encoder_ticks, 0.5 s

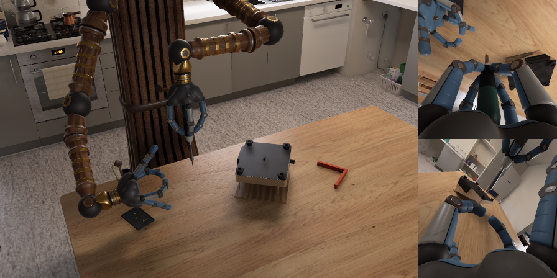R joints 50 42 -78 39 142 -96 -25, 661 -238 936, 3 99 10, 100 -3 -7, 15, tips 0 -17 162, 145 0 158, 0 17 162, -146 0 158. L joints 12 76 -88 97 69 -92 72, 636 -124 1095, 13 -1 -99, -97 21 -13, 25, tips 0 22 178, 23 0 178, 0 -23 178, -22 -1 178. Torso joints 489. Base. Camera 1850 -608 1832, -78 36 -51, 44 90 -4
2622,2525,1163,2488,3660,954,1759,15,0,-17,162,145,0,158,0,17,162,-146,0,158,2179,2916,1049,3150,2834,996,2869,25,0,22,178,23,0,178,0,-23,178,-22,-1,178,489,0,0,2048

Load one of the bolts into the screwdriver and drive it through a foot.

2762,2557,1046,2674,3582,1096,2020,16,0,-18,162,146,0,158,0,18,162,-146,0,158,2305,2906,1054,3138,2880,985,2810,10,1,1,165,-11,-3,155,0,14,153,13,-1,154,487,0,0,2048
